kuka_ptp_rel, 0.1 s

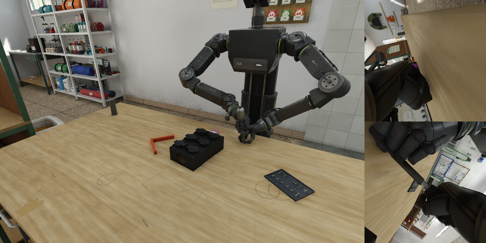R joints 56 21 -101 101 -25 -36 8, 486 107 109, 92 18 -35, -22 97 -7, 0, tips 31 55 86, 16 28 63, 5 26 63, -7 22 60, -18 22 59. L joints 56 46 -124 110 -55 -45 50, 408 102 6, 85 1 -53, -2 100 0, 0, tips 14 -32 90, 16 -44 92, 6 -37 53, -8 -36 47, -18 -35 43. Torso joints 751. Base. Camera 1338 426 577, -72 -55 -42, -59 81 -5

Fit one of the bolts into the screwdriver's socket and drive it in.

R: PTP_REL {A1 -0.04, A2 0.12, A3 0.00, A4 0.14, A5 -0.06, A6 -0.04, A7 -0.01}
